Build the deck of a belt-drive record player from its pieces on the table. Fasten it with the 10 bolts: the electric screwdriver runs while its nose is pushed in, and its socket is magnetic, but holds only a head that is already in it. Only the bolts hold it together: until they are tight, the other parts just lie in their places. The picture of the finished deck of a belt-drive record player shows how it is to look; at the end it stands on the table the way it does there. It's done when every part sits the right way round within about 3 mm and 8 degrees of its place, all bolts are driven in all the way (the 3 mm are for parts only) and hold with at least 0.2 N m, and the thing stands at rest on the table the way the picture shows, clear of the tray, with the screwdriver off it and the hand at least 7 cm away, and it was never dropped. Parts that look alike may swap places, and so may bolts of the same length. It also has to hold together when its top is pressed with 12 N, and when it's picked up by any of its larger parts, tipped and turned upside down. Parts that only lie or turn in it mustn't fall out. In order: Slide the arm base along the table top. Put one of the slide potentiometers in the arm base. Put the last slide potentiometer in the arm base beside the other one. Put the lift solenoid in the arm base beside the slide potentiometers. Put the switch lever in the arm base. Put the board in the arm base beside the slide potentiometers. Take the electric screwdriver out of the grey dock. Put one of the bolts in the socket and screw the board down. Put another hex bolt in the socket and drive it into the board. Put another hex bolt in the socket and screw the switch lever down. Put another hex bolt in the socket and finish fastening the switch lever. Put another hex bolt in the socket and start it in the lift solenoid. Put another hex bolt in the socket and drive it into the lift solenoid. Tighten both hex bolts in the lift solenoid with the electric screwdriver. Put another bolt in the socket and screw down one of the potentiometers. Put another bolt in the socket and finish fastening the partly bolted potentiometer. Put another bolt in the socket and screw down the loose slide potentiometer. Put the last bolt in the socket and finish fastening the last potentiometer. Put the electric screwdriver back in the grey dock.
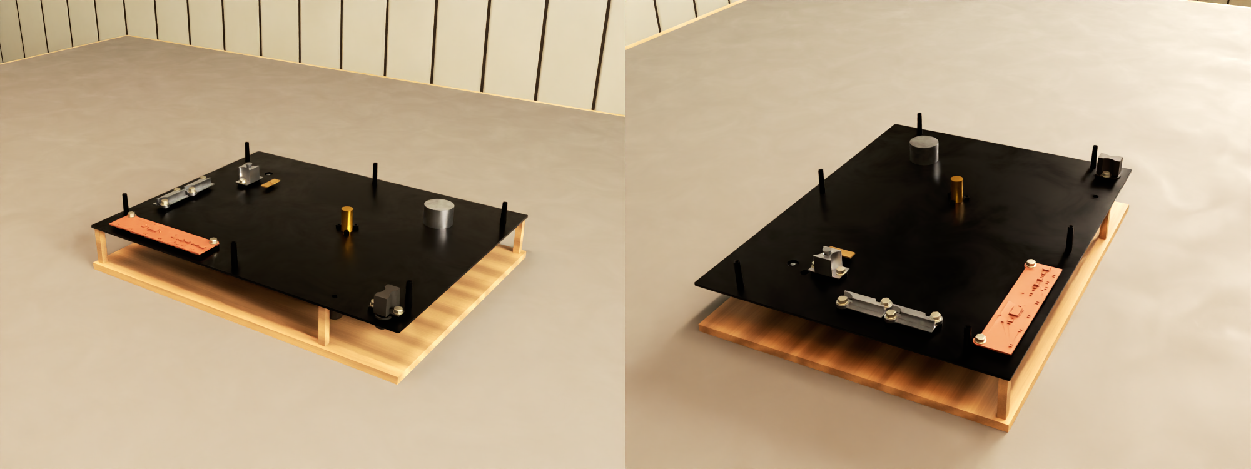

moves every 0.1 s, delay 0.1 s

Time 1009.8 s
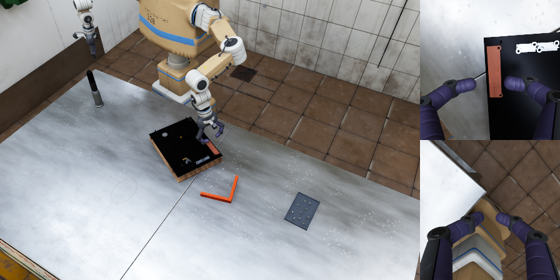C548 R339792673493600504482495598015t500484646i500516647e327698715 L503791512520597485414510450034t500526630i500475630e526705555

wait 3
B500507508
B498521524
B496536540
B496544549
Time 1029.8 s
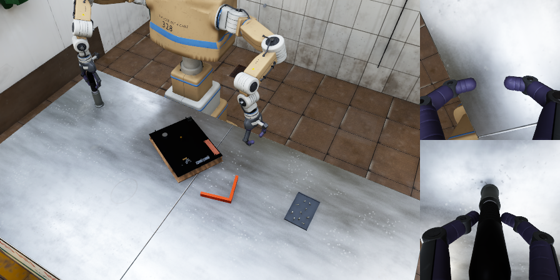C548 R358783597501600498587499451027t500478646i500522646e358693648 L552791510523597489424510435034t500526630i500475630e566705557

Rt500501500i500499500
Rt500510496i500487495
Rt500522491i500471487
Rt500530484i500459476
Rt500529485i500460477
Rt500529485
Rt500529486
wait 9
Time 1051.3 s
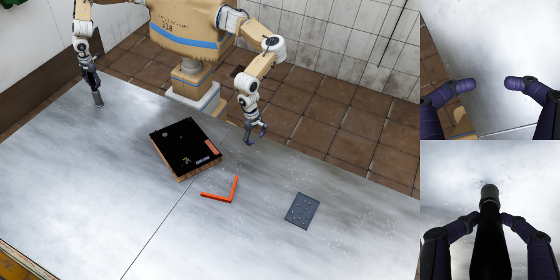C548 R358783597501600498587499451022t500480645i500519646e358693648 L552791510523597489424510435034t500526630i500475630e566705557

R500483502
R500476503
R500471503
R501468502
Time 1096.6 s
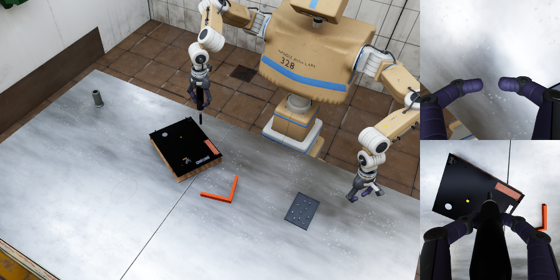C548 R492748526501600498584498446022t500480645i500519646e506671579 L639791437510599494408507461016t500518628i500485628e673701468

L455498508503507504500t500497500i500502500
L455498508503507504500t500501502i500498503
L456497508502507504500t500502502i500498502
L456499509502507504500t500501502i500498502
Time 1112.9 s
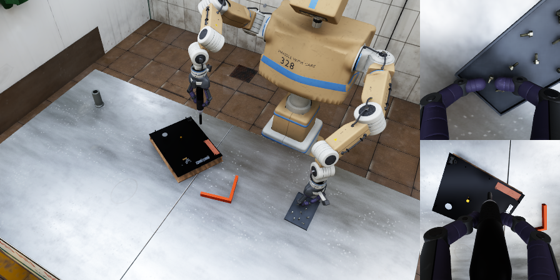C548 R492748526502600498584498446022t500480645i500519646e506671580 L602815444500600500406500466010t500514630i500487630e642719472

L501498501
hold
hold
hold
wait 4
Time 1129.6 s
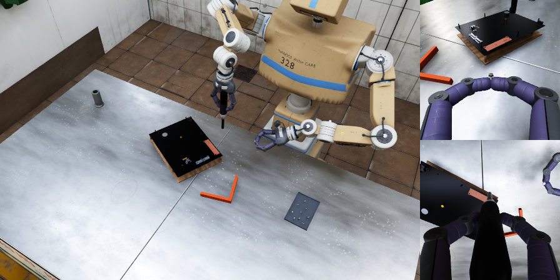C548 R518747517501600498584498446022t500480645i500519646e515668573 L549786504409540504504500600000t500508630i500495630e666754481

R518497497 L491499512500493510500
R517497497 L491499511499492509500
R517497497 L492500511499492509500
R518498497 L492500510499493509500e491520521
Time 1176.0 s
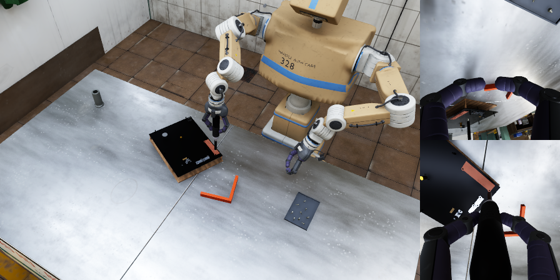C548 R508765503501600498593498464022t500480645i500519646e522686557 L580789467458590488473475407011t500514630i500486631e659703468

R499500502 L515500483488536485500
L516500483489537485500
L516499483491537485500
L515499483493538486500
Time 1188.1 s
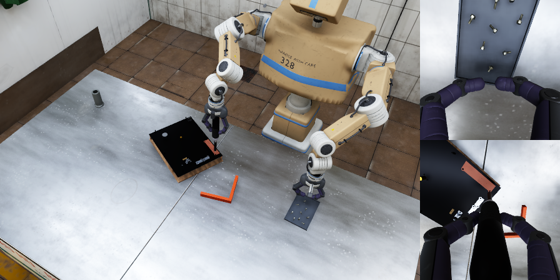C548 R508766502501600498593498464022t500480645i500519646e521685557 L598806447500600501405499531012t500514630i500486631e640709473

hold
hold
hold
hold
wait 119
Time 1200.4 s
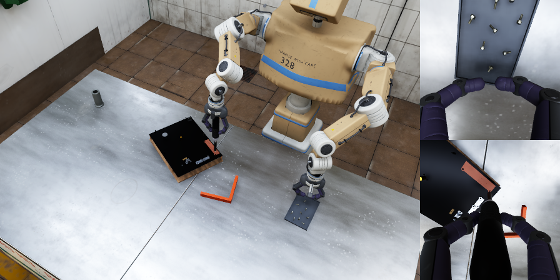C548 R508766502501600498593498464022t500480645i500519646e521685557 L598806447500600501405499531012t500514630i500486631e640709473

hold
hold
hold
hold
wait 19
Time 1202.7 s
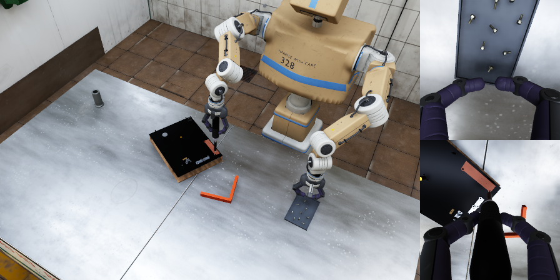C548 R508766502501600498593498464022t500480645i500519646e521685557 L598806447500600501405499531012t500514630i500486631e640709473

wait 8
R500501502500500499500
R499506502
R499509502501500499500
R499510502
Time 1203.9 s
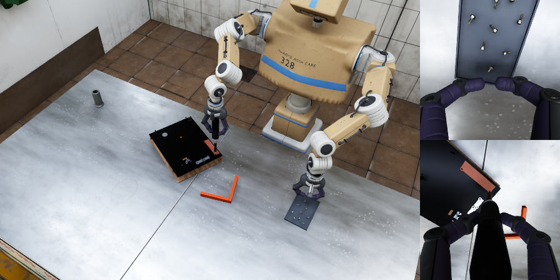C548 R507768502503600499593497464022t500480645i500519646e521688556 L598806447500600501405499531012t500514630i500486631e640709473

R500507502
R501502502
hold
hold
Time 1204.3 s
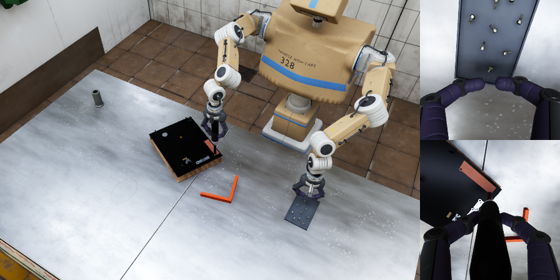C548 R507771502503600499593497464022t500480645i500519646e521689556 L598806447500600501405499531012t500514630i500486631e640709473

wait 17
R501498504
hold
hold
hold
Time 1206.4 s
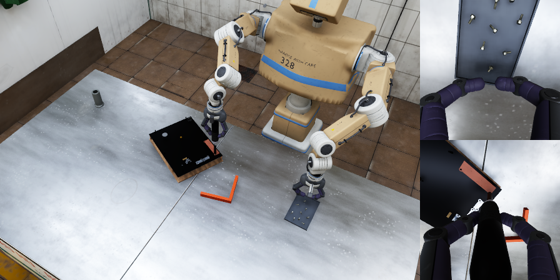C548 R507771502503600499593497464022t500480645i500519646e521689556 L598806447500600501405499531012t500514630i500486631e640709473

R502500503
hold
R501501503
R501501503
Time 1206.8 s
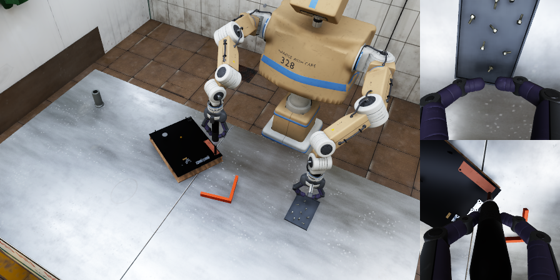C548 R507771502503600499593497464022t500480645i500519646e521689556 L598806447500600501405499531012t500514630i500486631e640709473

R501502503
R501501503
R501498503
hold
hold
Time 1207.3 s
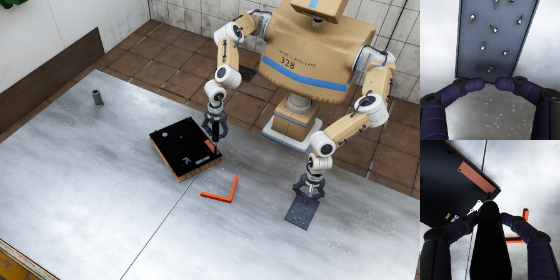C548 R508772502503600499593497464022t500480645i500519646e521690556 L598806447500600501405499531012t500514630i500486631e640709473

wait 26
R500498503
hold
R499498503
R499499502
R499499502
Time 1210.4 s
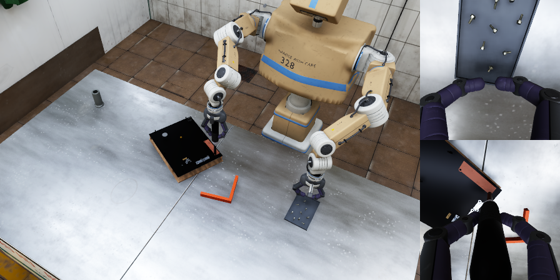C548 R507772502503600499593497464022t500480645i500519646e521690556 L598806447500600501405499531012t500514630i500486631e640709473

R500499502
R501499502
hold
hold
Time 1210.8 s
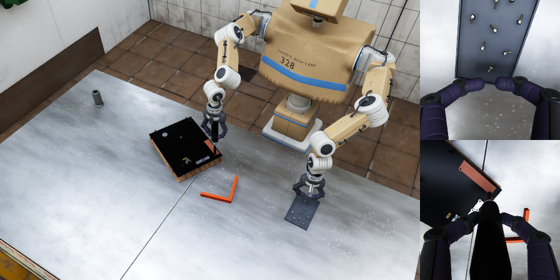C548 R507772502503600499593497464022t500480645i500519646e521690556 L598806447500600501405499531012t500514630i500486631e640709473

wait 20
R501499503
R502499503
hold
hold
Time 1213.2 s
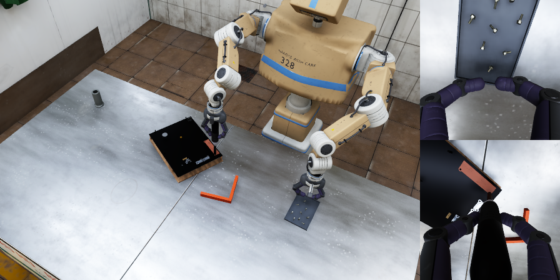C548 R507772502503600499593497464022t500480645i500519646e521690556 L598806447500600501405499531012t500514630i500486631e640709473

R501499502
hold
hold
hold
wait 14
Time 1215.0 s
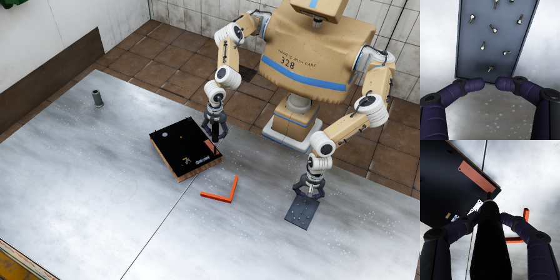C548 R507772502503600499593497464022t500480645i500519646e521690556 L598806447500600501405499531012t500514630i500486631e640709473

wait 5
R500503502
R500506502
R501508503
R501508503
R501508503
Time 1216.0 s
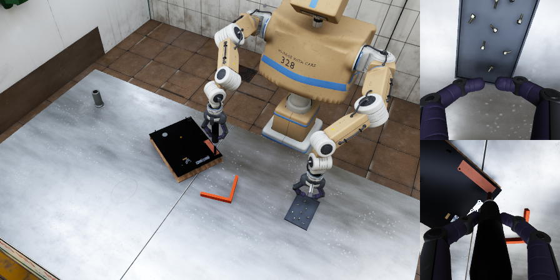C548 R507773502503600499593497464022t500480645i500519646e521691555 L598806447500600501405499531012t500514630i500486631e640709473

Ri500460477
R500509503t500528486
hold
R501509503
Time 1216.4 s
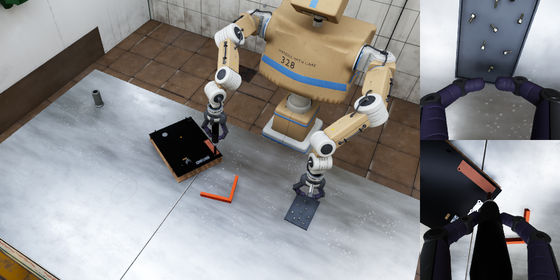C548 R507774502502600499593497464022t500481645i500519646e521691555 L598806447500600501405499531012t500514630i500486631e640710473

hold
hold
hold
R500509503
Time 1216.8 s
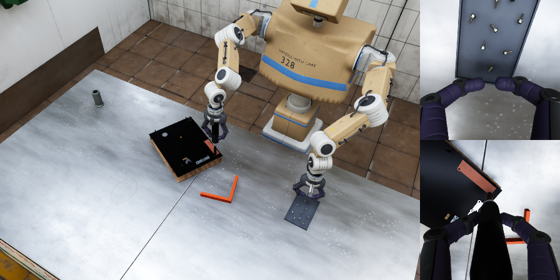C548 R507774502502600499593497464022t500481645i500519646e521692555 L598806447500600501405499531012t500514630i500486631e639710473

hold
R501509503
hold
hold
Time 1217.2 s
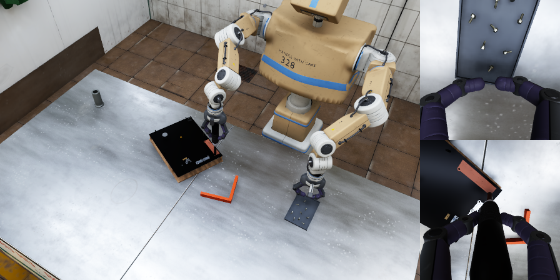C548 R507774502502600499593497464022t500481645i500519646e521692555 L598806447500600501405499531012t500514630i500486631e639710473

hold
R501509503
hold
R500509503
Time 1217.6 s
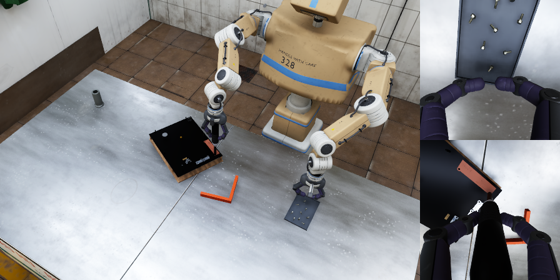C548 R507774502502600499593497464022t500481645i500519646e521692555 L598806447500600501405499531012t500514630i500486631e639710473

hold
hold
R501509503
hold
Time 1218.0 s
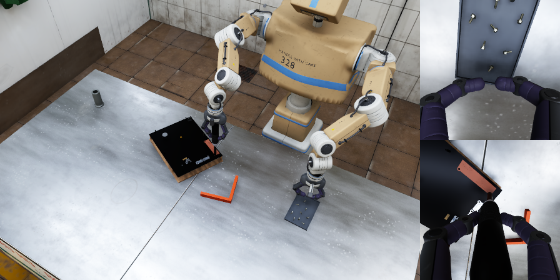C548 R507774502502600499593497464022t500481645i500519646e521692555 L598806447500600501405499531012t500514630i500486631e639710473

R501509503
hold
hold
hold
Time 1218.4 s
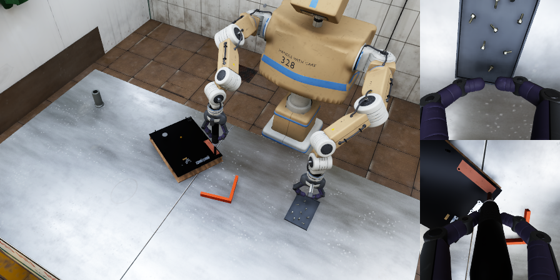C548 R507774502502600499593497464022t500481645i500519646e521692555 L598806447500600501405499531012t500514630i500486631e639710473

R500509503
hold
hold
hold
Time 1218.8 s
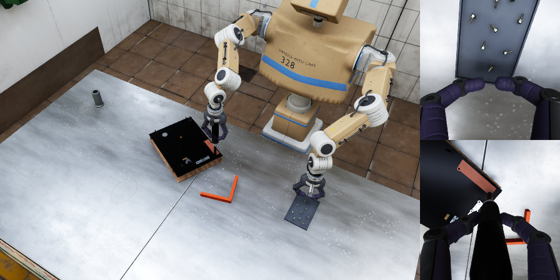C548 R507774502502600499593497464022t500481645i500519646e521692555 L598806447500600501405499531012t500514630i500486631e639710473

hold
hold
hold
hold
R501510503
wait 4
Re504525492
hold
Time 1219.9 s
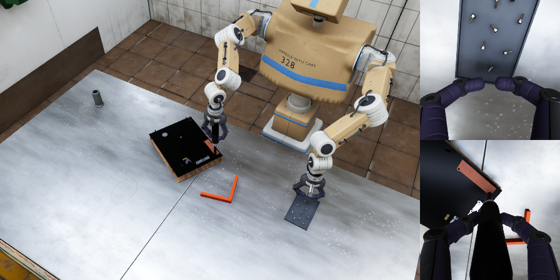C548 R507774502502600499593498464022t500481645i500519646e521694554 L598806447500600501405499531012t500514630i500486631e640710473

hold
hold
hold
hold
hold
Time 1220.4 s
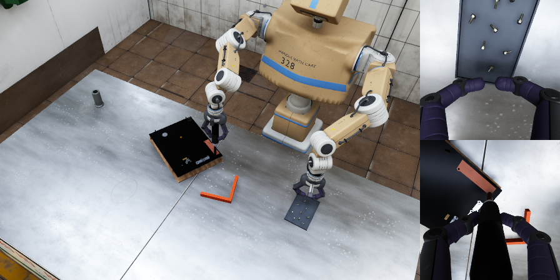C548 R507774502502600499593497464022t500480645i500519646e522696554 L598806447500600501405499531012t500514630i500486631e640710473

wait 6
R500508502
R501502502
R502496503e499495501
R506495504500500503500
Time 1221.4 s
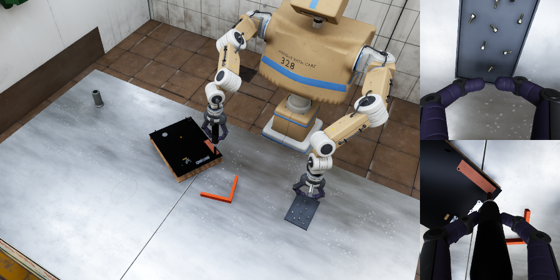C548 R507774502503600499593497464022t500480645i500519646e522695554 L598806447500600501405499531012t500514630i500486631e640710473

R510497504499500507500
R508496503
R503494503e502495500
R499492503500500498500t500529486
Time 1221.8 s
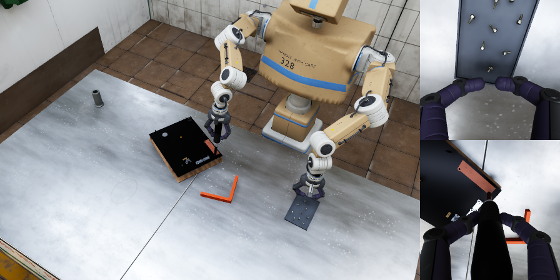C548 R510773502496600499593503464022t500480645i500519646e522692555 L598806447500600501405499531012t500514630i500486631e640709473

R496491503500500496500
R495492503500500495500
R494495503500500496500
R497498503500500497500
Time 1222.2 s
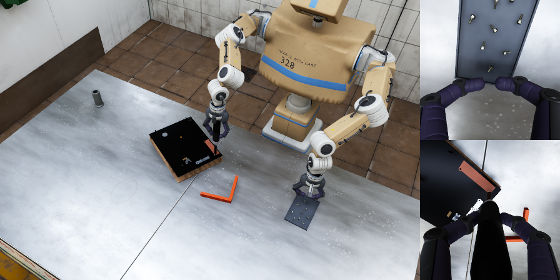C548 R508770502501600499593498464022t500480645i500519646e522692555 L598806447500600501405499531012t500514630i500486631e640709473

hold
hold
hold
hold
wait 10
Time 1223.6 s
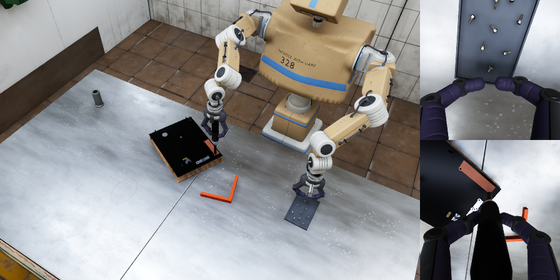C548 R507770502503600499593497464022t500480645i500519646e522692554 L598806447500600501405499531012t500514630i500486631e640709473

hold
hold
hold
hold
hold
hold
hold
Ri500460476
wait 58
Li500501500
R501495504 L501502502500499500500
R501491503 L501508502500498500500
R501490503 L501512502500498500500t500499500
R501491503 L501513502
R501493503 L501511503499499500500
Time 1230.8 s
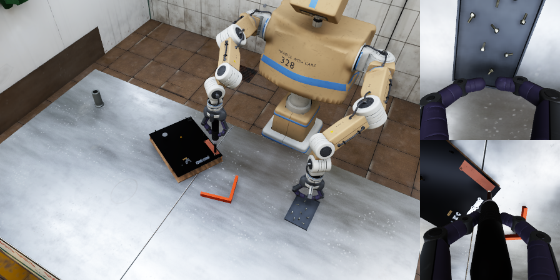C548 R507768502503600499593497464022t500480645i500519646e523691554 L598810447500600501404499529010t500514630i500487631e639713473

L501508503
L500504502
R501499504
hold
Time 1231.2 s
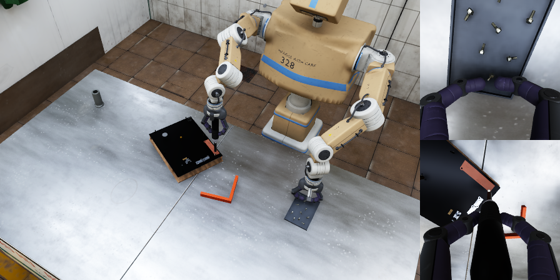C548 R507767501503600499593497464022t500480645i500519646e524690554 L598814447500600500404500528010t500514630i500487631e638715474

hold
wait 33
L501499501
L501500501
L501500502
